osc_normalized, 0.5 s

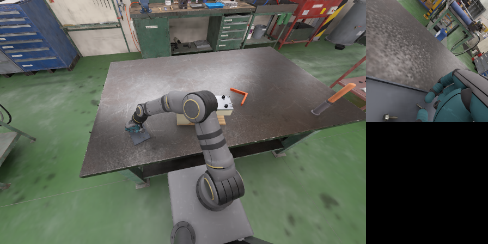R 445 351 768, 0 0 -100, 25 97 0, 5, tips 14 26 91, 15 52 92, 6 36 62. Base. Camera 12 145 1391, 58 -12 -81, -20 -98 0

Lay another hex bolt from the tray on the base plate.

[-0.010, 0.000, -0.012, 0.000, 0.000, 0.000, 0.87, 0.000, 0.000, 0.000, 0.000, 0.000, 0.000, 0.000, 0.000, 0.000, 0.000, 0.000, 0.000]
